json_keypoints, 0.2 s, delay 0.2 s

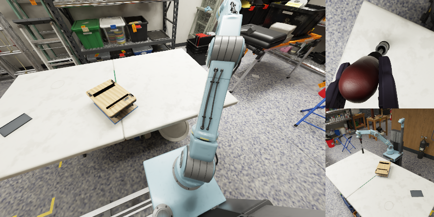R 465 -409 326, -39 -28 -88, -59 81 0, 34. Base. Camera 11 159 608, 59 -21 -78, -34 -94 0
{"arm": {"points": [510.9, -374.8, 431.4, 480.5, -430.6, 326.1, 448.8, -387.1, 326.0]}, "base": [0.0, 0.0, 0.000]}

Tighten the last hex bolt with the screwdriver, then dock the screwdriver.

{"arm": {"points": [510.2, -373.5, 378.5, 476.8, -426.5, 273.7, 450.3, -390.1, 273.4]}, "base": [-0.1, 0.2, 0.000]}
